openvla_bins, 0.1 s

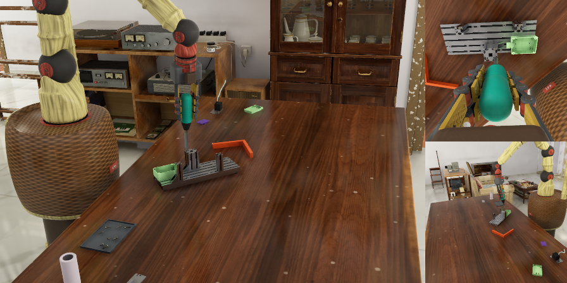R -88 -95 1694, -3 84 54, -91 21 -36, 36. Base. Camera 809, -4 -92 -39

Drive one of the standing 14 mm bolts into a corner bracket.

128 129 129 128 128 128 0 128 128 128
